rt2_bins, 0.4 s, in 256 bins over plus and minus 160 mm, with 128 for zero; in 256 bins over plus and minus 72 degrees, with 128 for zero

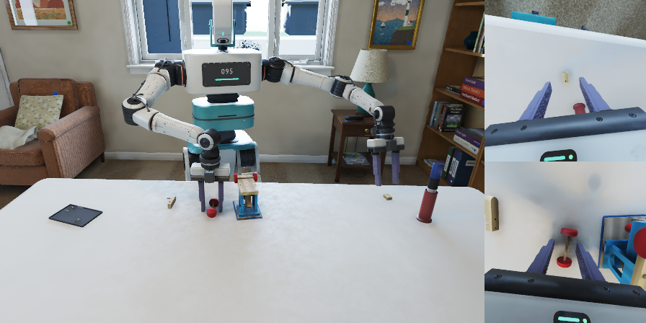R 509 -137 17, 0 -1 -100, 28 96 0, 50. L 560 531 62, 34 -1 -94, 1 100 0, 64. Base. Camera 1511 -280 642, -89 22 -40, 24 97 0

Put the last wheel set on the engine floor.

0 145 124 130 128 128 128 155 128 128 128 128 128 128 127 128 128 128
